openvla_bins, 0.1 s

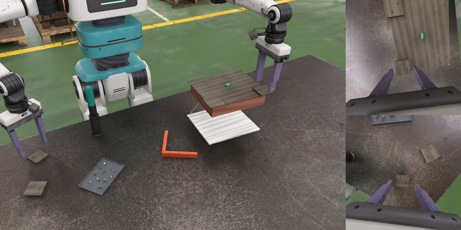R -506 111 1098, 0 80 59, -61 47 -64, 80. L 346 -122 1140, 0 80 59, -38 -55 74, 70. Base. Camera 802, 0 -81 -59

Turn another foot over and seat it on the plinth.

128 128 128 128 127 127 160 128 128 128 128 128 128 140 128 128 128
